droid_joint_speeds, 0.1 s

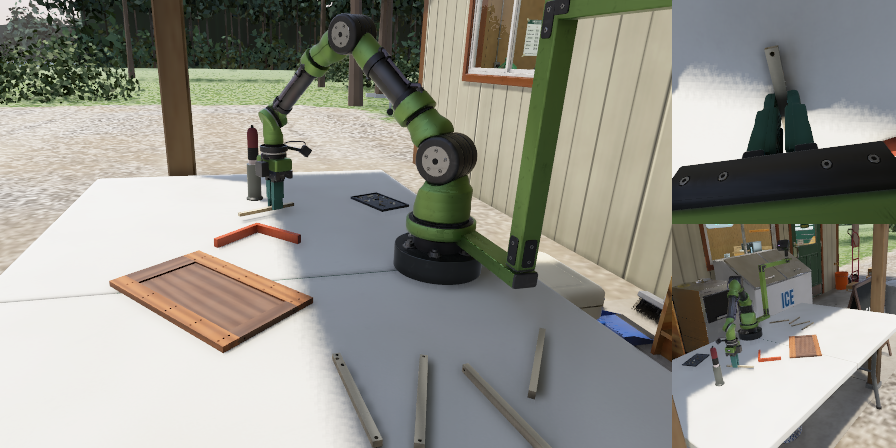R joints 52 42 -3 90 -12 57 -98, 277 -387 27, 0 1 -100, -43 90 1, 10. Camera 393 787 382, -22 -92 -33, -97 22 2

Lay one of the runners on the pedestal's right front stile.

[-0.22, -0.23, 0.02, 0.29, 0.00, -0.08, 0.23, 1.00]
